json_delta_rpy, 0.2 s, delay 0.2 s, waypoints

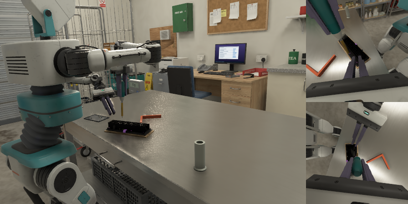R 433 -62 200, -6 5 -100, 100 0 -6, 30. L 406 9 92, -25 -71 -66, -94 33 0, 12. Base. Camera -490 -983 472, 77 59 -25, 60 -80 -6

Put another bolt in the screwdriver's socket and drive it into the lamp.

{"right": {"position": {"x": -11.0, "y": -27.6, "z": 3.7}, "rotation": {"roll": -3.0, "pitch": -2.9, "yaw": 10.1}, "grip": 0.00}, "left": {"position": {"x": -26.9, "y": -63.5, "z": -4.2}, "rotation": {"roll": -1.0, "pitch": 0.2, "yaw": -8.9}}}
